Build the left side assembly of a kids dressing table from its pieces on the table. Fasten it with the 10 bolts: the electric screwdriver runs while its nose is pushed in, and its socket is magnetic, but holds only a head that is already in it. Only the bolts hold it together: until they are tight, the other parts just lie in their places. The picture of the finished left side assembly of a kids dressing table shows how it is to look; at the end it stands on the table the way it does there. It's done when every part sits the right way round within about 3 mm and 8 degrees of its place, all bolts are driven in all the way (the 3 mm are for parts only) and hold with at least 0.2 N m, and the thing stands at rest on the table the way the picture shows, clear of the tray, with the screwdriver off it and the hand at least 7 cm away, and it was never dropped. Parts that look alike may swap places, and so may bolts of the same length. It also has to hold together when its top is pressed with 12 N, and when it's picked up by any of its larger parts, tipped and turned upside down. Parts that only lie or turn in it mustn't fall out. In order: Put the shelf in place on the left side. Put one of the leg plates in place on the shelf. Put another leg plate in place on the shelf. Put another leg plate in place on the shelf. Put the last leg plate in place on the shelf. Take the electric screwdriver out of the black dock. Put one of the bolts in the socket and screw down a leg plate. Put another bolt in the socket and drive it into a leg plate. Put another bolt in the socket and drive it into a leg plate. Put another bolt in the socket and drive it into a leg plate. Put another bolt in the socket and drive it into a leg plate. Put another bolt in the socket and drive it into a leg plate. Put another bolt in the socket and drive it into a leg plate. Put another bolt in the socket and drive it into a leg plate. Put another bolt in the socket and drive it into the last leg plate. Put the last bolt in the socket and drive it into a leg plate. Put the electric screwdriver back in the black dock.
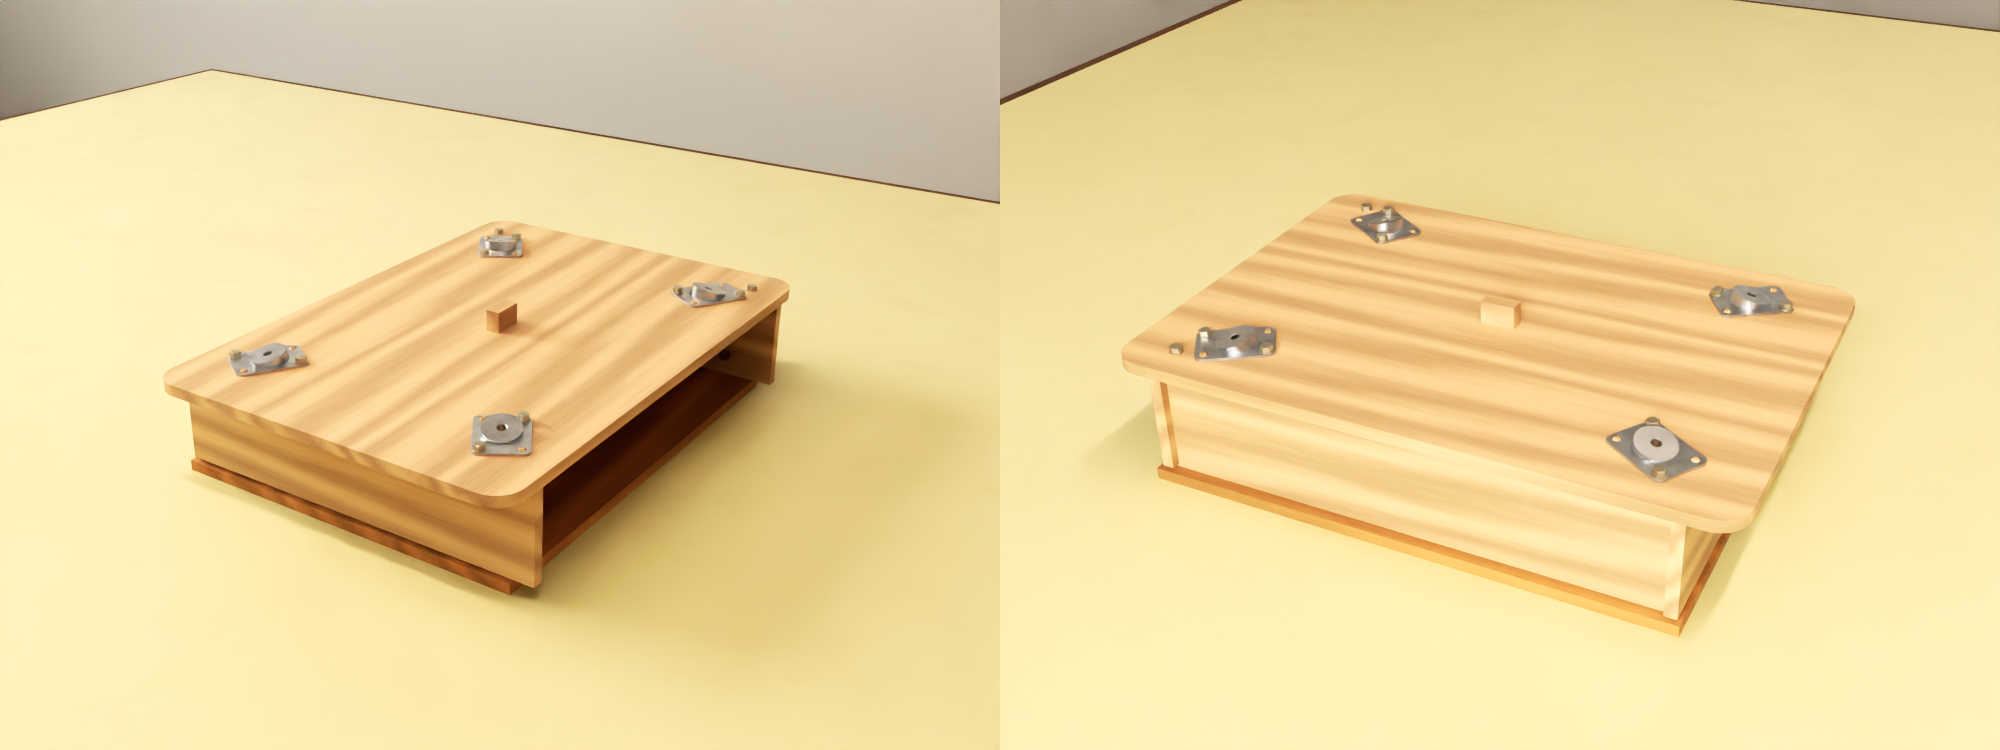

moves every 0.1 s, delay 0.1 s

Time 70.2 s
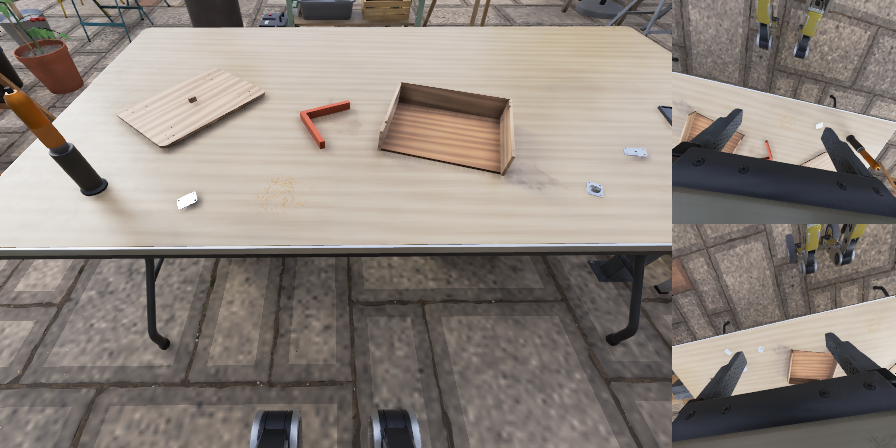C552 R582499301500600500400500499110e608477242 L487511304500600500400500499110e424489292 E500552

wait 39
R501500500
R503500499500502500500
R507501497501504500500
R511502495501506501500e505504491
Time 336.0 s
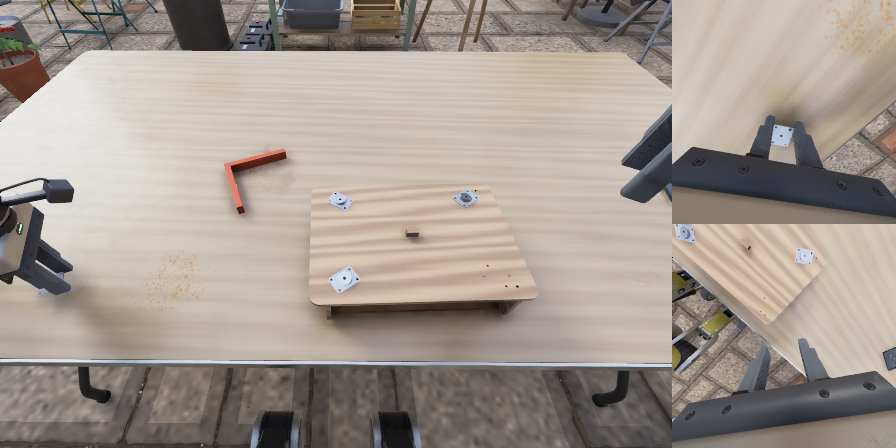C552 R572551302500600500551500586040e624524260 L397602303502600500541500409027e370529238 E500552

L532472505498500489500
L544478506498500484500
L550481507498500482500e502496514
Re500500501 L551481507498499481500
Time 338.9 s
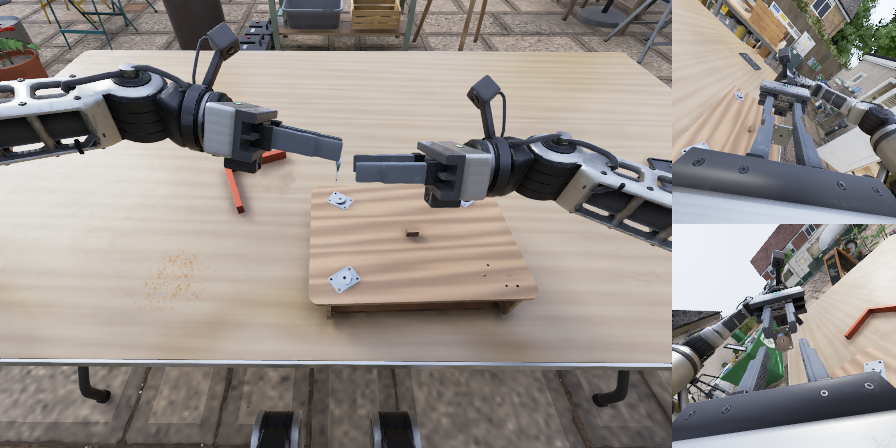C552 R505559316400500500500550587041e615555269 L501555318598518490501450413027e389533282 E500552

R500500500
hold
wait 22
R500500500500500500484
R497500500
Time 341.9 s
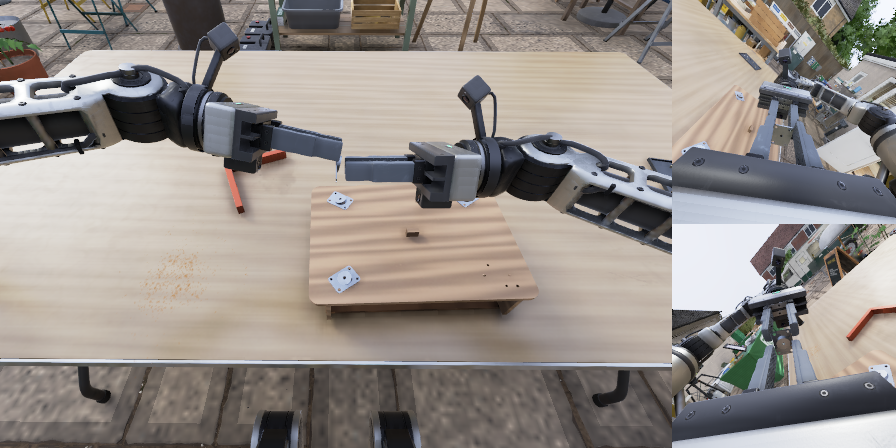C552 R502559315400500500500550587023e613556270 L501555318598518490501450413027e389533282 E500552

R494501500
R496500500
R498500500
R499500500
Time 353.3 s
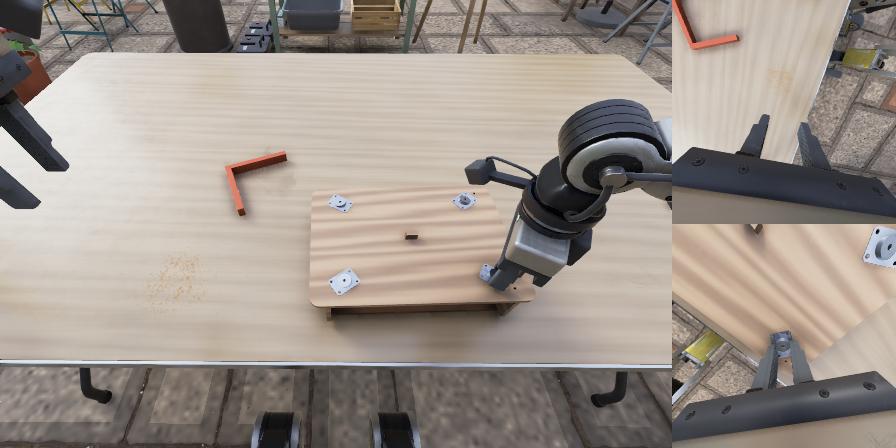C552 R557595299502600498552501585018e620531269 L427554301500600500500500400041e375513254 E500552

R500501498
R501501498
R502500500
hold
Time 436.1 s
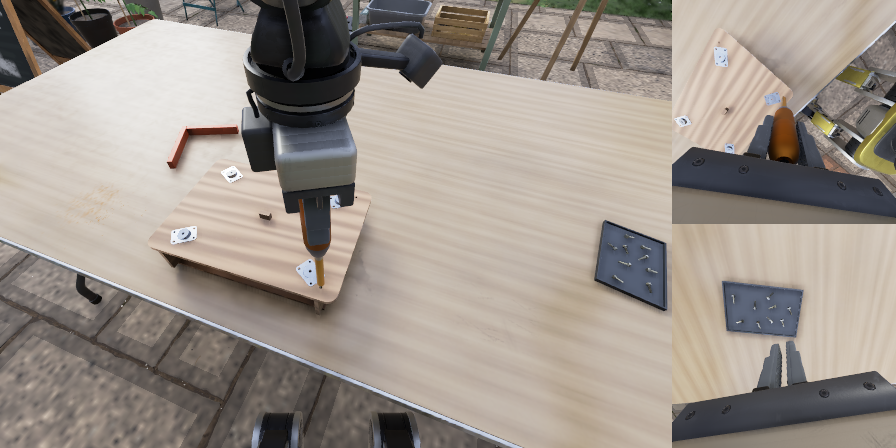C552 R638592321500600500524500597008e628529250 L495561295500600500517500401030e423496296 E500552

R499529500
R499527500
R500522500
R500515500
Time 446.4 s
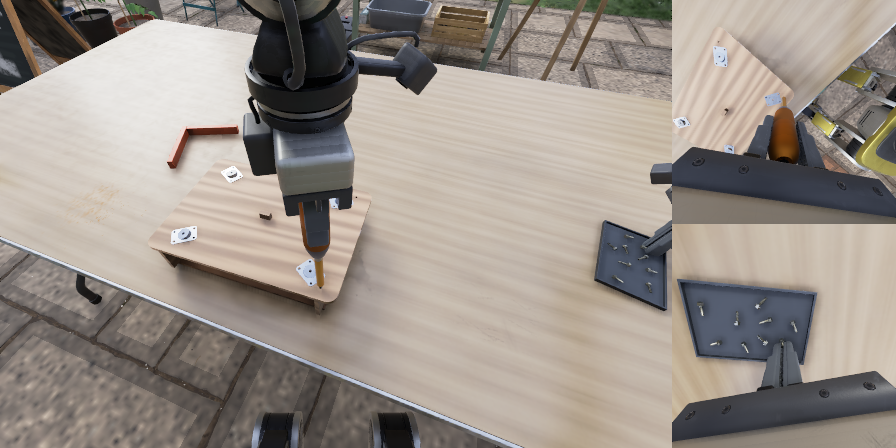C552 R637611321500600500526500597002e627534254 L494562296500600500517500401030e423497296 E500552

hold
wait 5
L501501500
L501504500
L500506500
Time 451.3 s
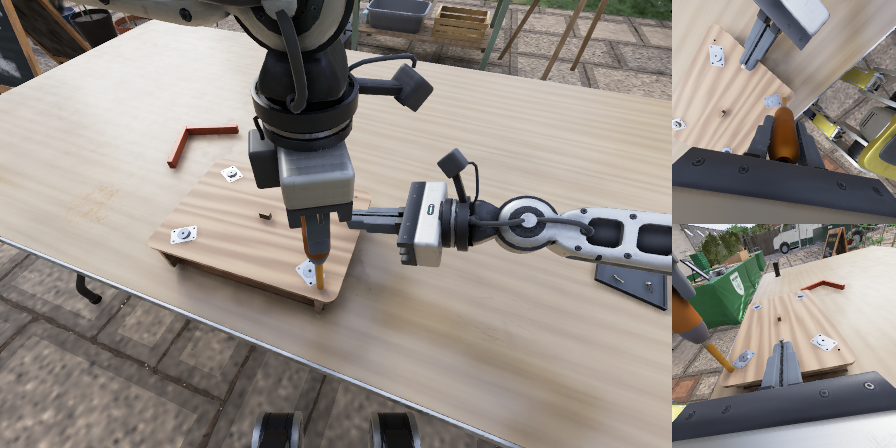C552 R503587318409530530531500595002e616550270 L494566296499600500517500402030e423501298 E500552

R488514502
R493514502500500501500
R495513502
R497510501 L501507500
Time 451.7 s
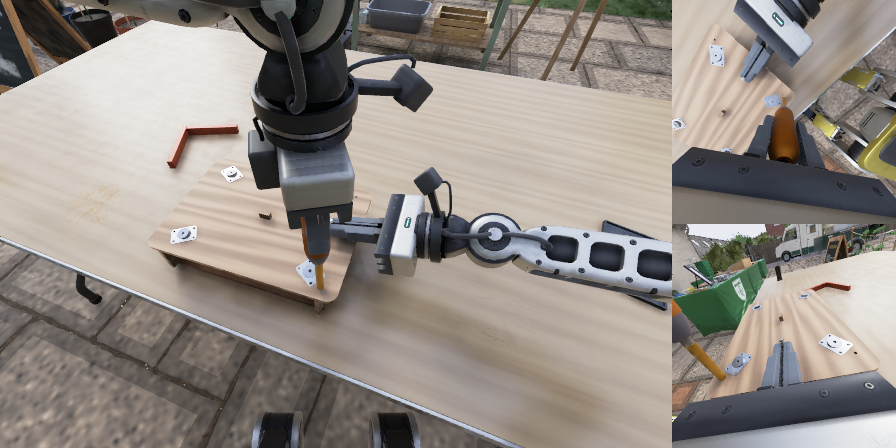C552 R498593319408526530531500595002e611560271 L494566296499600500518500402030e423501298 E500552

hold
hold
L500506501
hold
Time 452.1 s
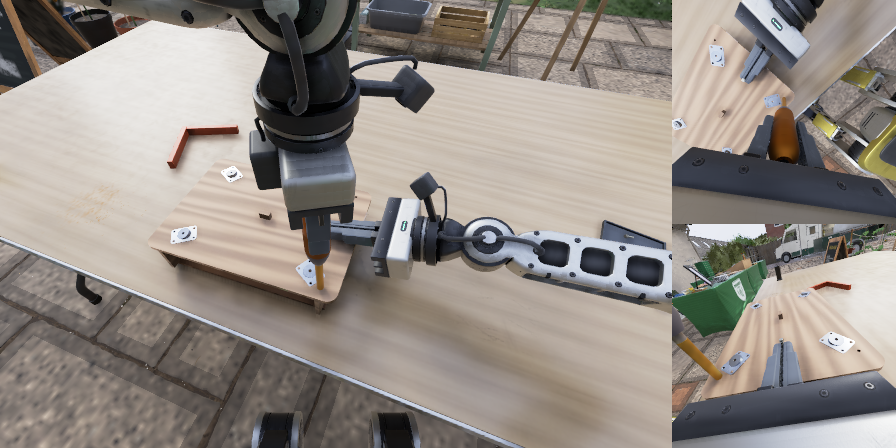C552 R497594319408525530531499595002e609563270 L494566296499600500517500402030e423501298 E500552

hold
L500507500
L500505500
L500502501
L500499501
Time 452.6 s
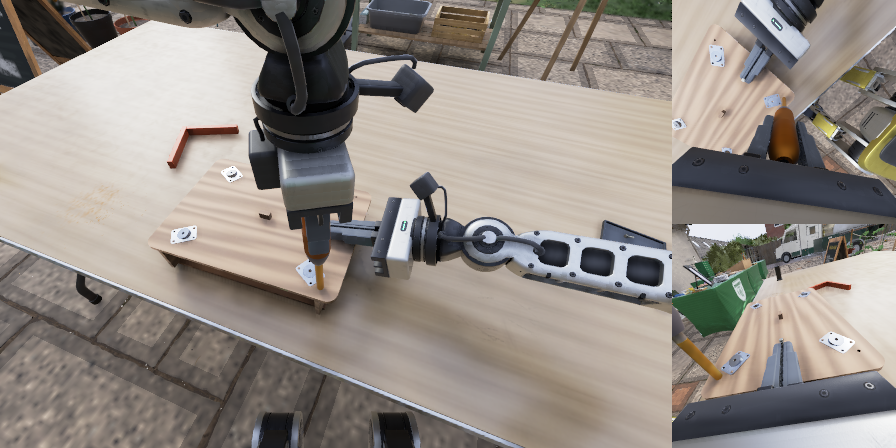C552 R497594319408525530531499595002e609563270 L494566296499600500517500402030e423501298 E500552

L500497500
L500496500
L500494501
R500499500500500500500 L501487501
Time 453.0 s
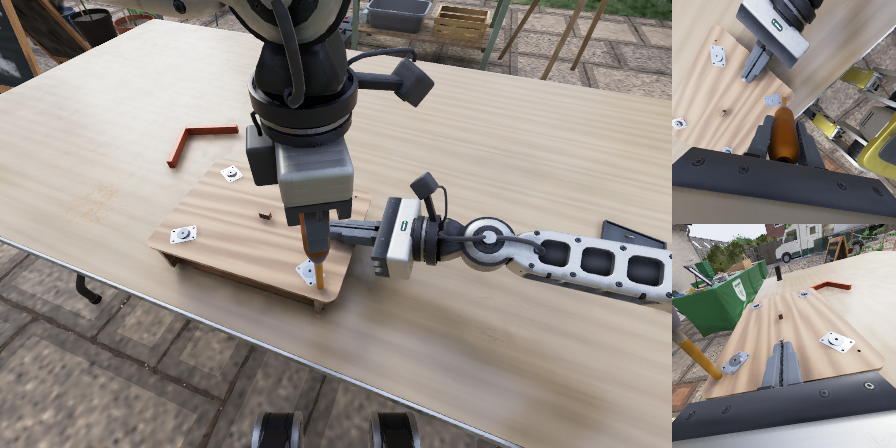C552 R497594319408525530531500595002e609563270 L494564295500600500517500402030e423500297 E500552

R500493500501500502500 L501481500
R499489500502500505500 L500479502
R499494499503500509500e493531475 L501478508
R501499500503500510500 L502482517
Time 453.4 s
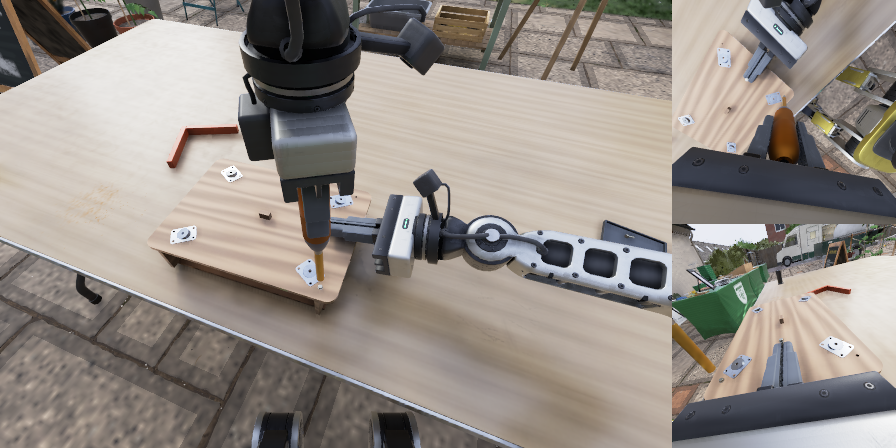C552 R497591319407522530531499595002e609565268 L495557296500600500517500401030e423497296 E500552

L505489529
L506496539
L505499539
L504500533
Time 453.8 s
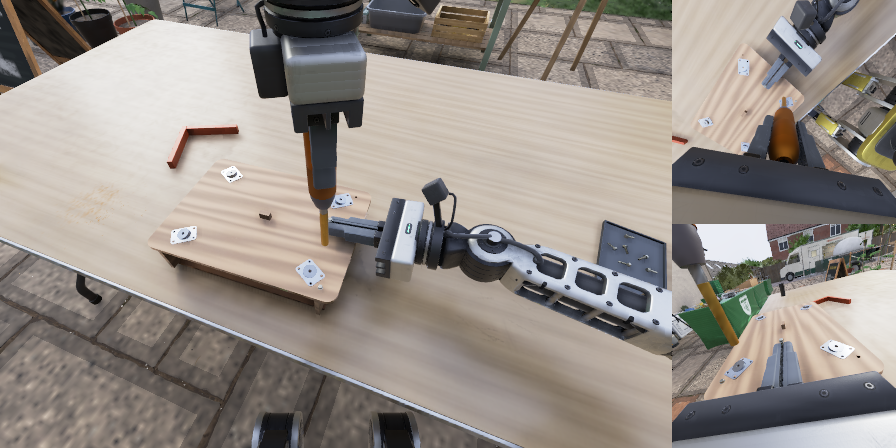C552 R497591319406513531531499595002e607574260 L496552308500600500517500402030e425498297 E500552

L503502522
L502504512
hold
hold
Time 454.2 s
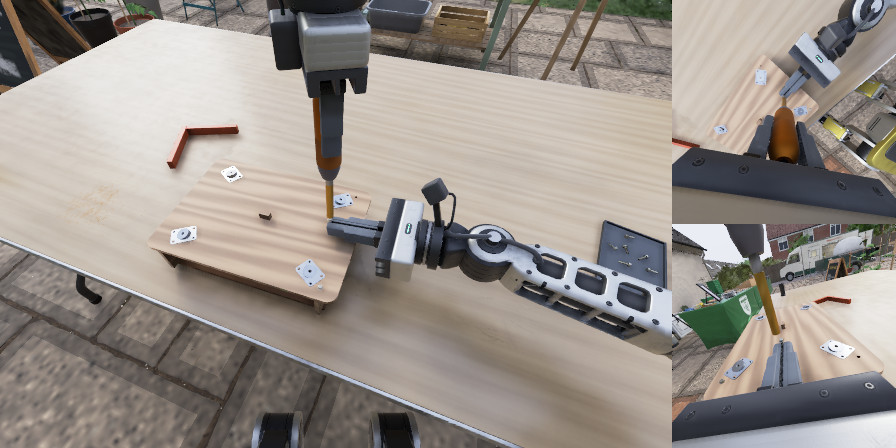C552 R497591319406513531531499595002e607574260 L498553318500600500517500401030e428500299 E500552

hold
L500499500
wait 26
L500500500
L500504500
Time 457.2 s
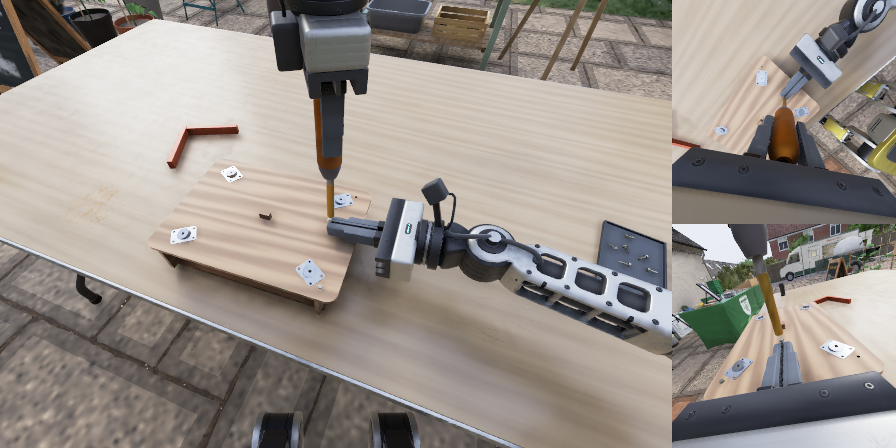C552 R497591319406513531531500595002e607574260 L498553318500600500517500402030e428500299 E500552

L499506500
L499505500
L500503501e499498499
L501501502
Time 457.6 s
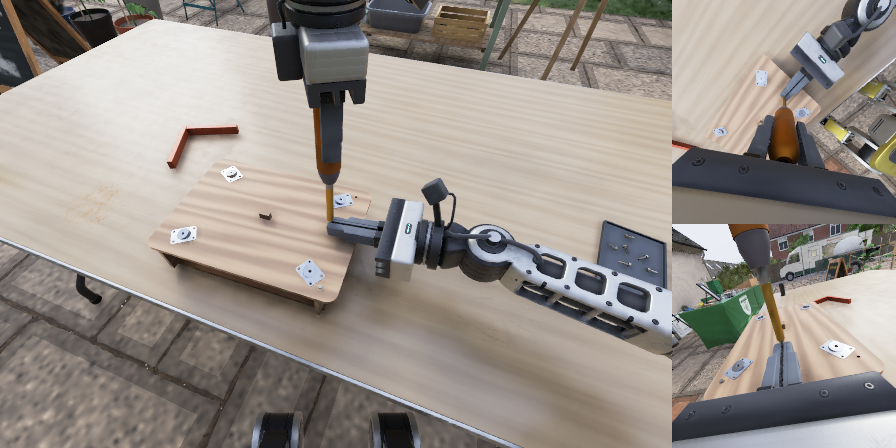C552 R497591319406513531531500595002e607574260 L497556319500600500517500402030e428501299 E500552

R500499500500500501500
L498500500
L497500498501500499500
L499500497
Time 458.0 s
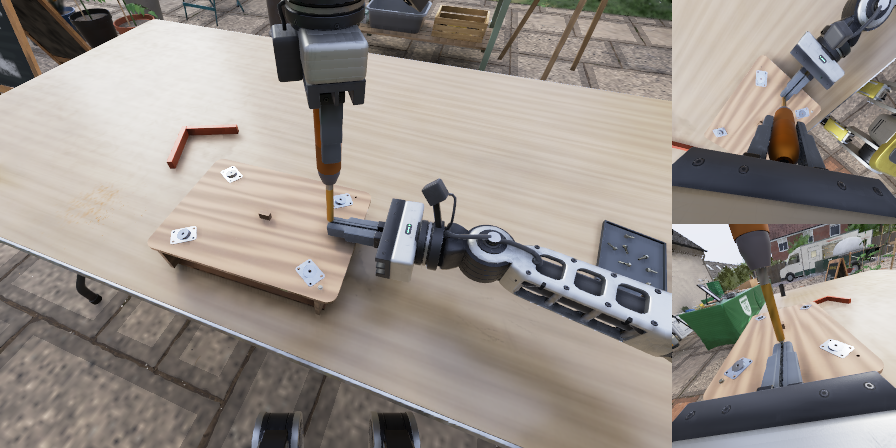C552 R497591319406512531531500595002e606575260 L497556319500600500517500402030e428501299 E500552

L502500498
L503500500
L502500502
L500500502
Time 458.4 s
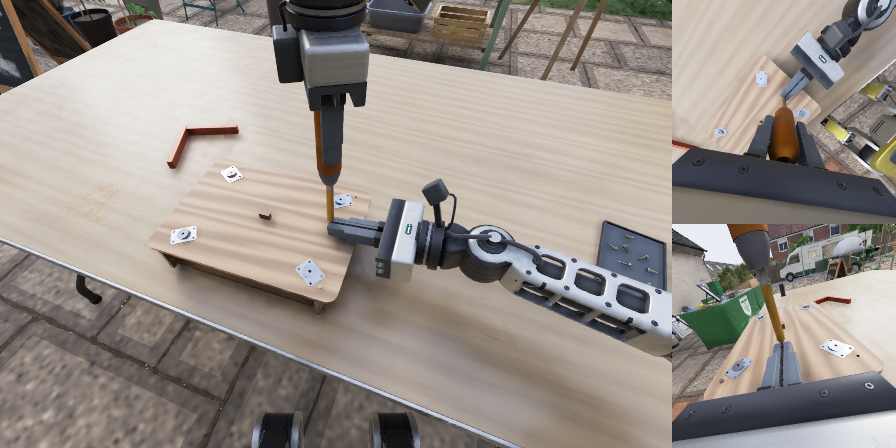C552 R497591319406512531531500595002e607575260 L498556319500600501517501402030e428500299 E500552

L498500501
L498500499
L499501498
L502501498
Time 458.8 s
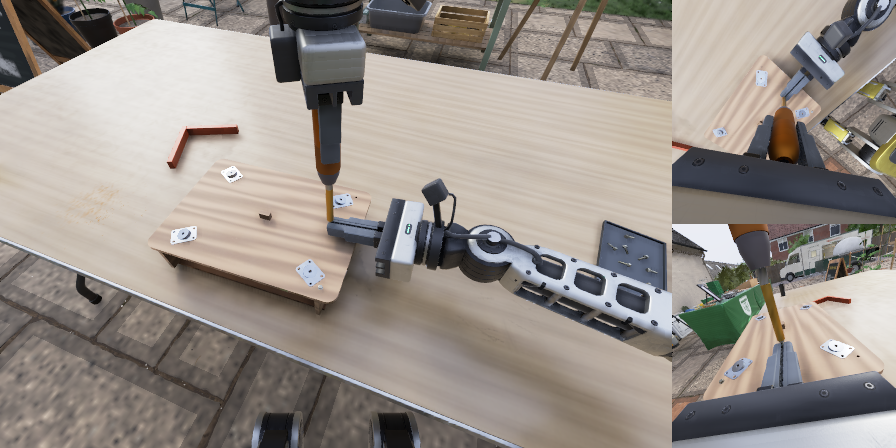C552 R497591319406512531531500595002e607575260 L497556318501600501517500402030e427501299 E500552

L503500499
L502500501
L500501502
L499501501
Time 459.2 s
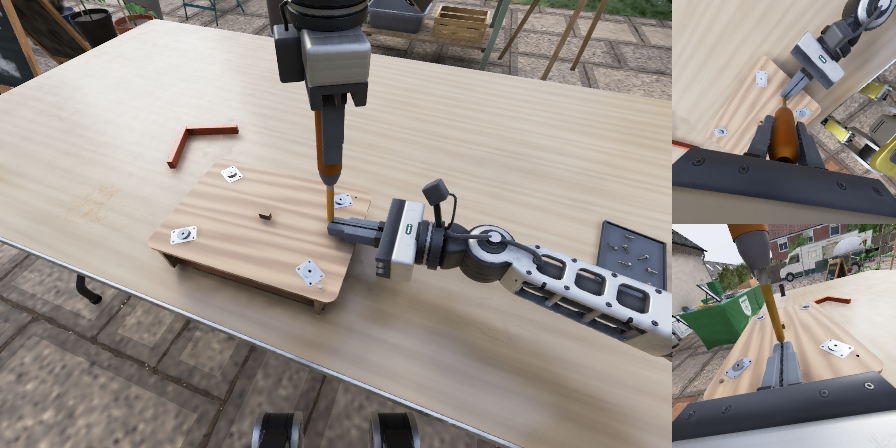C552 R497591319406512531531500595002e607575260 L498556319499600500517500401030e428500299 E500552

L499500500
hold
L500502499
L500504499
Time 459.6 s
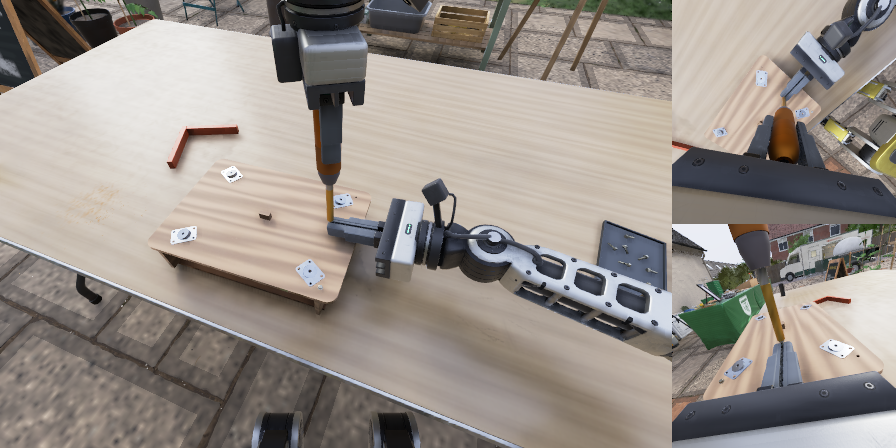C552 R497591319406512531531500595002e607575260 L497556319500600500517500402030e428501299 E500552

L500506500
L500508500
L500508500
L500506500
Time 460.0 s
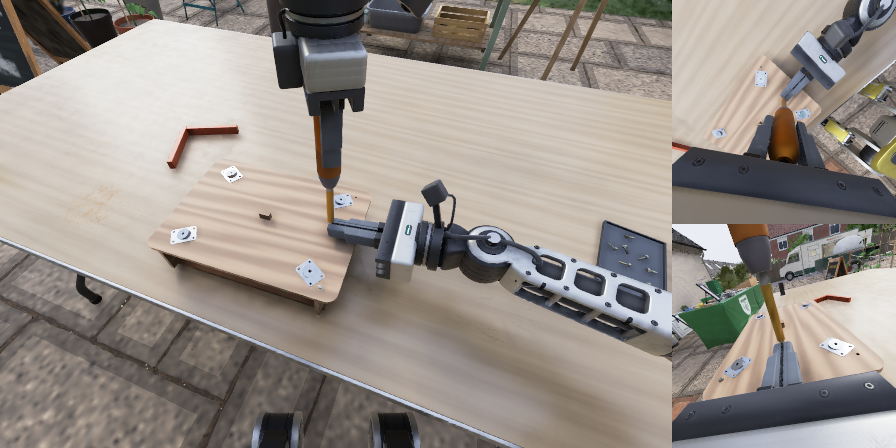C552 R497592319406513531531500595002e607574260 L498557319500600500517500402030e428501299 E500552

L500503500
L500499500
L500497500
hold
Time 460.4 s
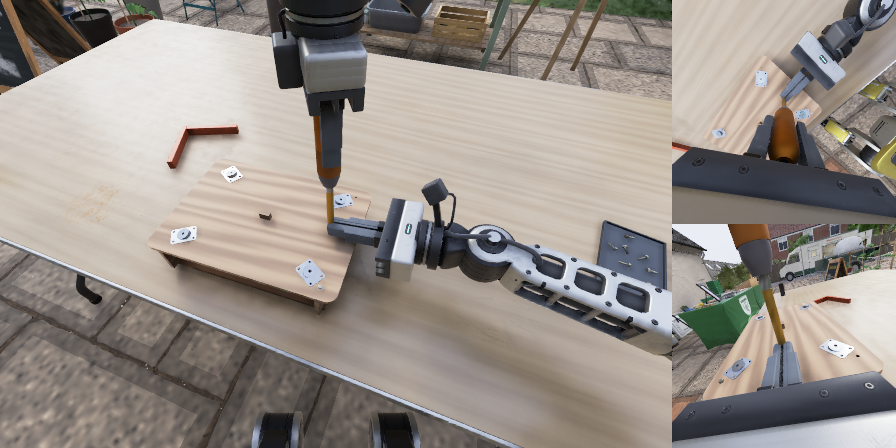C552 R497591319406512531531500595002e607574260 L497557319500600500517500402030e428501299 E500552

hold
hold
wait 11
R500500500500500500515
R500500500500500500510
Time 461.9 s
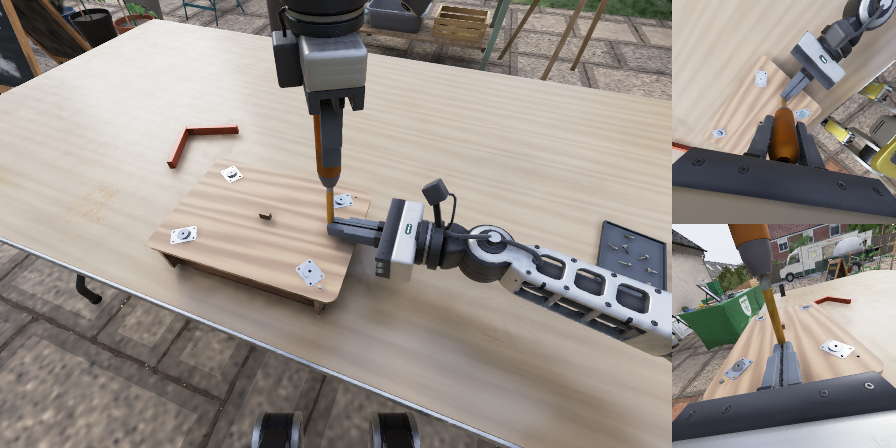C552 R497591319406512531531500595002e607575260 L497557319500600500517500402030e428501299 E500552

hold
hold
R501496499
R504486498
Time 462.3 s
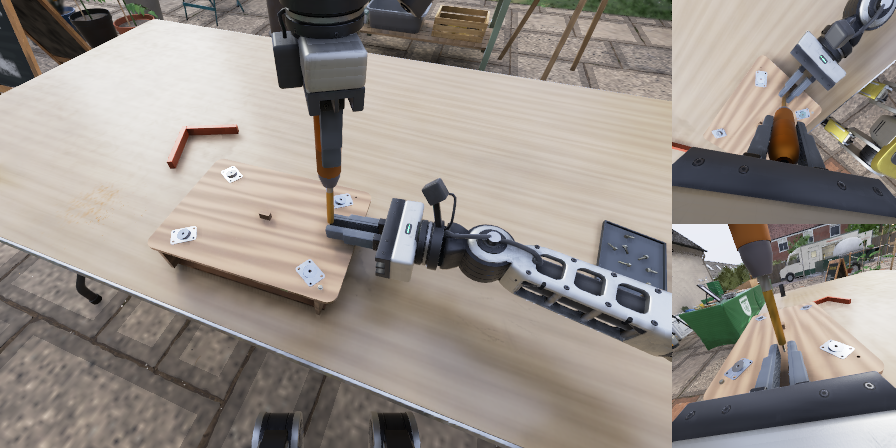C552 R497591319406512531531500595012e607575260 L498557319500600500517500402030e428501299 E500552

R507474498
R510463496
R515458496496501500500 L501498502
R522460497488503499500 L505495507
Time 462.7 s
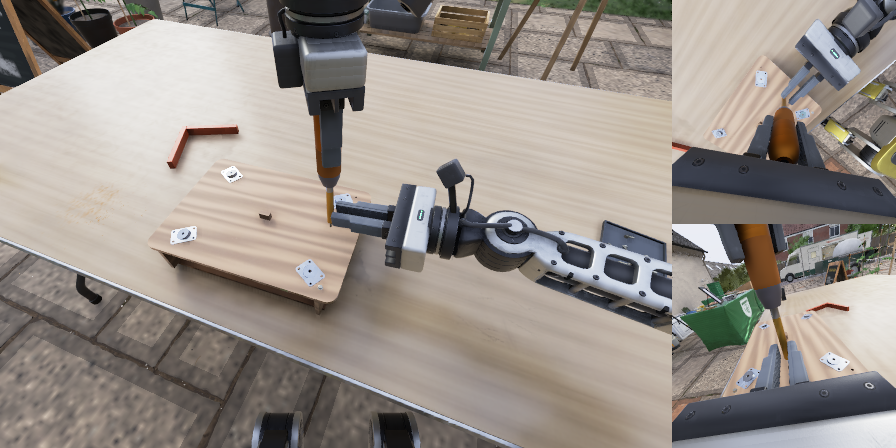C552 R500581318406512531531500595012e612566262 L497557319500600500517500402030e428501299 E500552

R529467499480506498500 L509493514
R533476500474507498500 L515496525
R534484501471508498500e516457482 L519499533
R534489501470509498500 L519500534
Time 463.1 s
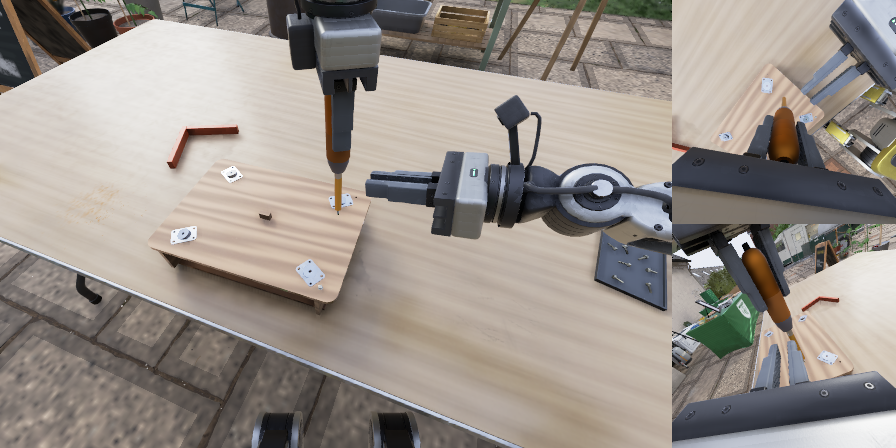C552 R512566317409523533539524589012e623541262 L502555325500600500517500402030e434502301 E500552

R533491500469510498503 L516501529
R534493500469511498500 L510506519501500500500
R535494500470512497496 L504509510
R535497499471514497500 L501510504
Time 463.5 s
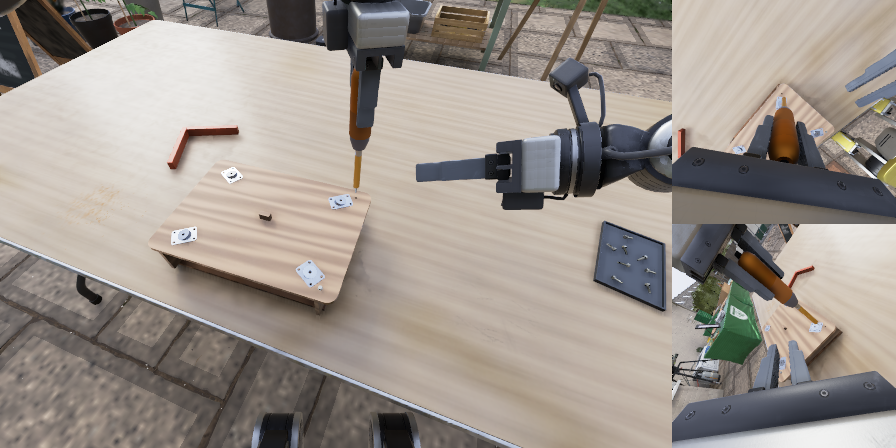C552 R527562317415541532552559562015e627530252 L508557337500600500517500402030e445505303 E500552

R534499500472516497500 L500509501
R534501500473517497505
R535502500474518496500
R535502500474519496500
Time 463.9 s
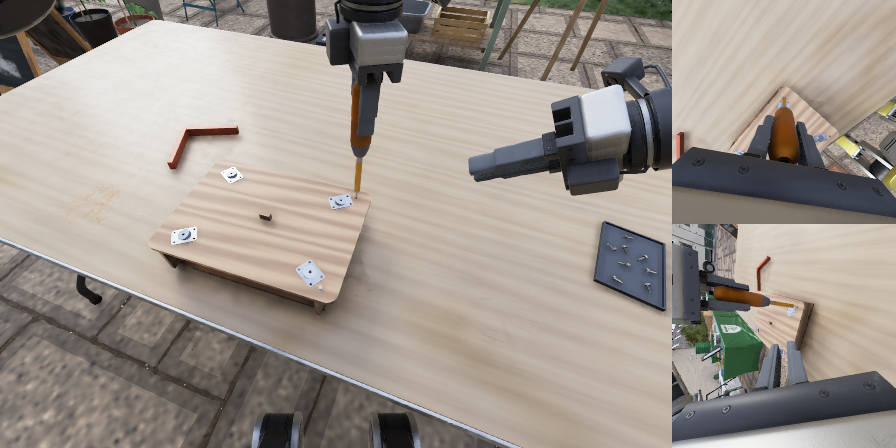C552 R543562317424558529564574519010e629528244 L508561338500600501517501402030e445507303 E500552

R534502500475519496500
R534502499476520496500
R535502499477522495500
R536502499478523495500
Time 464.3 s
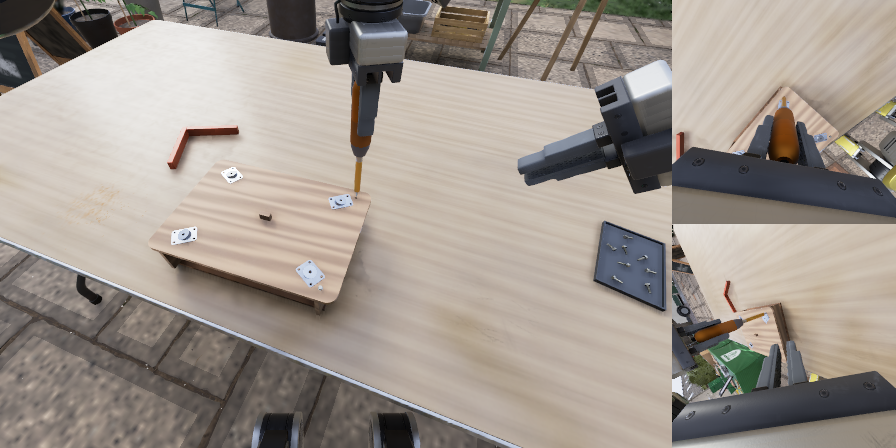C552 R558563317436573525567569471010e629528241 L508561338500600501517501402030e445507303 E500552

R536502499480524495500
R535502499481525494500
R535502499481525493500
R535503500482526493500
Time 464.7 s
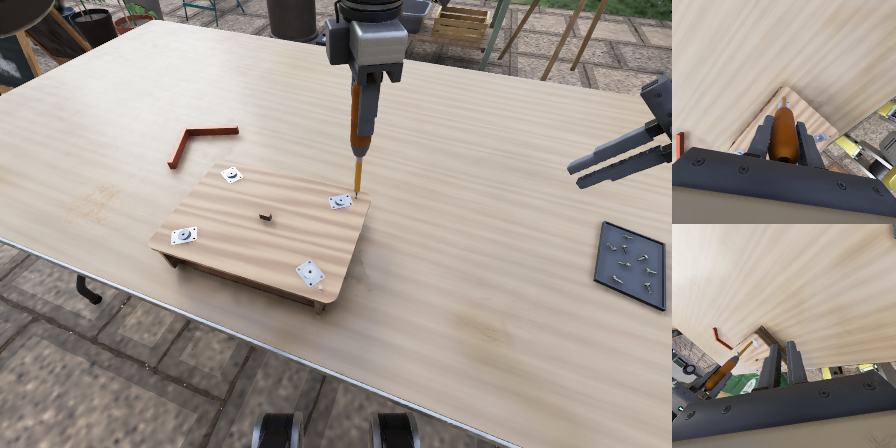C552 R574564316451584521553548430010e629527239 L508561338500600501517501402030e445507303 E500552

R535504500484527493500
R536506499485527492500
R537508499486528492500
R537510499488529492500
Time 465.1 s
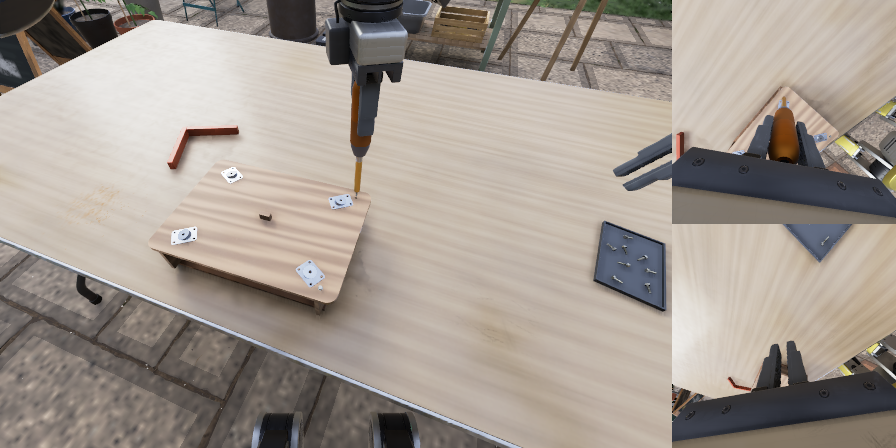C552 R590565316467593515522522405010e629527240 L508561338500600501517501402030e445507303 E500552

R537511499490529491500
R536512499491529490500
R535515499491528490500
R532519499492526491500
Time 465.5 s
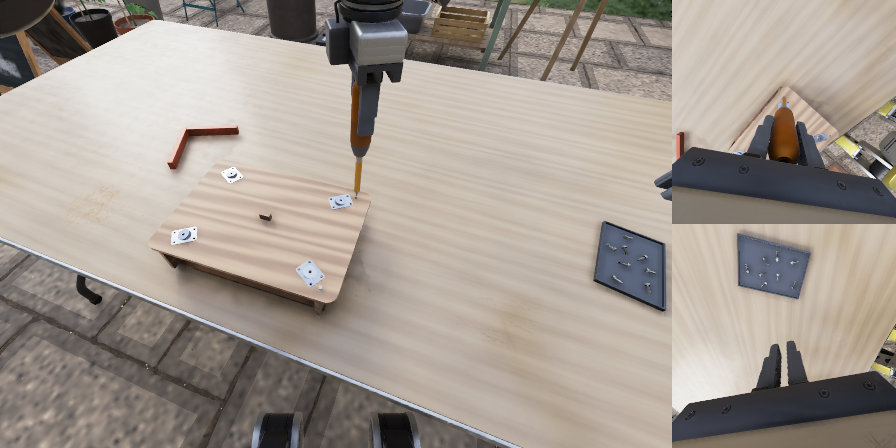C552 R606570315485599509480506402010e629527241 L508561338500600501517501402030e445507303 E500552

R527523499494522492500
R519525500495516494500
R511527500497510497500
R505527500499504498500
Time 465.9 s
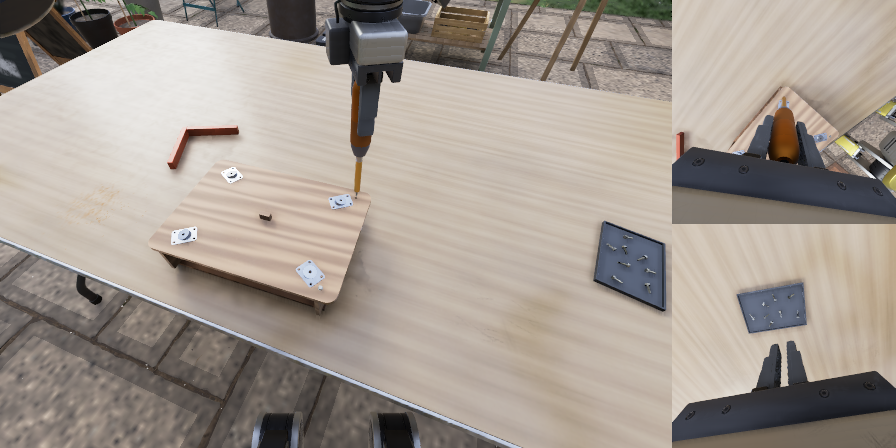C552 R618580315499600501449500414010e629528243 L508561338500600501517501402030e445507303 E500552

R502528499500501499500
R500528500
R500528500
R500528500
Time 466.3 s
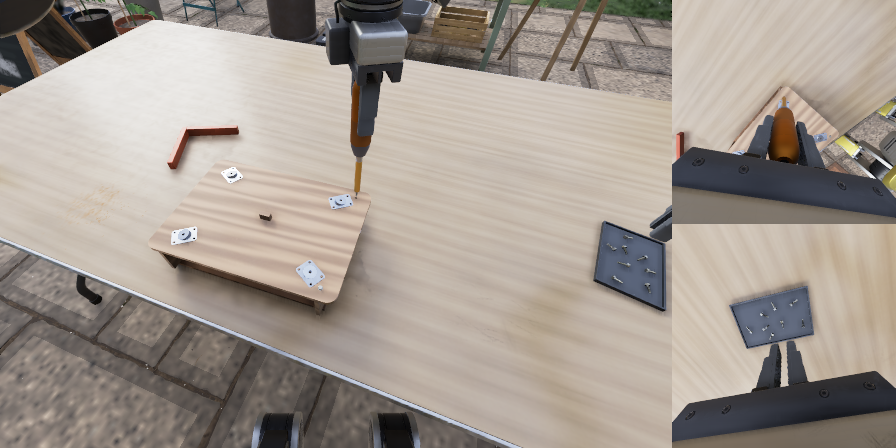C552 R619594315500600500446500416010e629530244 L508561338500600501517501402030e445507303 E500552

R499527500
R499523500e499499505
R500516500
R501508500
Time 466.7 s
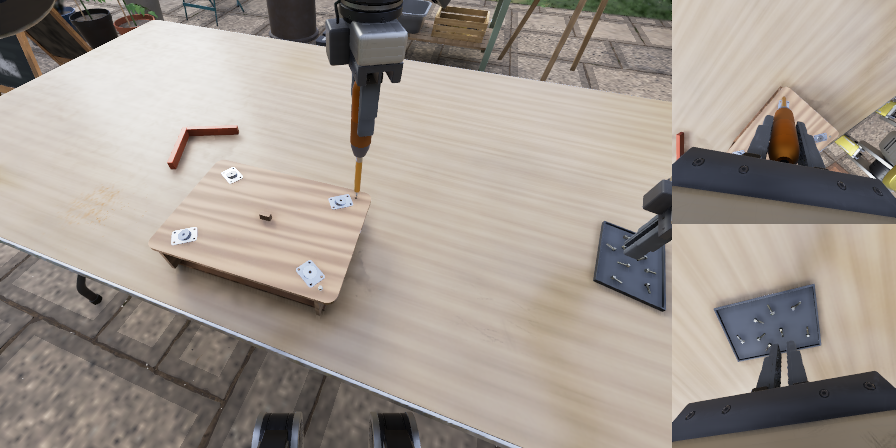C552 R619604315500600500446500416010e628531246 L508562338500600501517500401030e445507303 E500552

R500502500
hold
L500499500
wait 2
L500499500
